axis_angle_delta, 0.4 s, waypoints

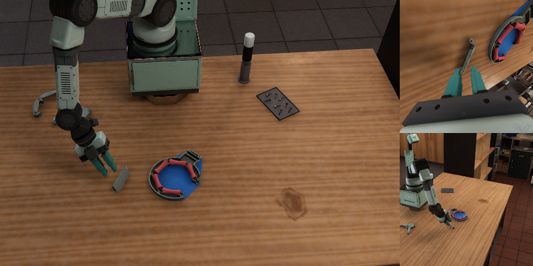R 429 -207 69, 31 45 -84, -10 89 44, 24. Camera 1486 -98 1429, -65 11 -75, 12 99 4

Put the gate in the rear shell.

position: -1.2 1.2 -0.8; rotation: 0.17 0.56 -0.81 27.8
